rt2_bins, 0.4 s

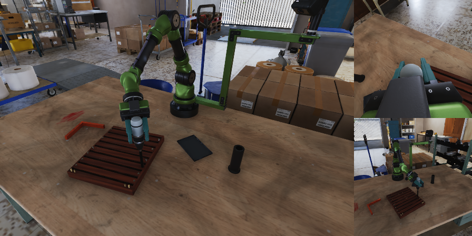R 518 111 196, 57 57 -59, 71 -71 0, 41. Camera 871 459 586, -72 -42 -54, -51 86 1

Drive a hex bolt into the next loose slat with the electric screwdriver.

0 128 126 130 131 128 128 169
